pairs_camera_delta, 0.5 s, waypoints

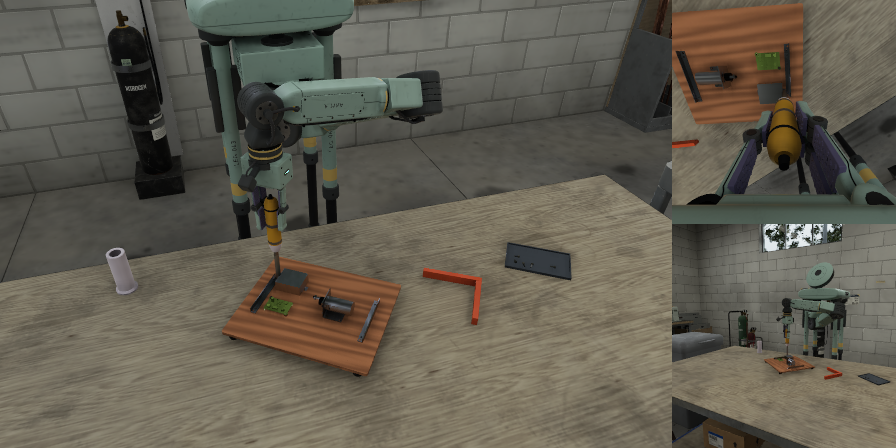R -130 -10 1018, 1 81 58, -91 -23 34, 29. Base. Camera 779, -1 -81 -58

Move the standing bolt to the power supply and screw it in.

position x=-1 y=+2 z=+3 rotation rx=+0.0 ry=+0.1 rz=-0.1 grip=-29
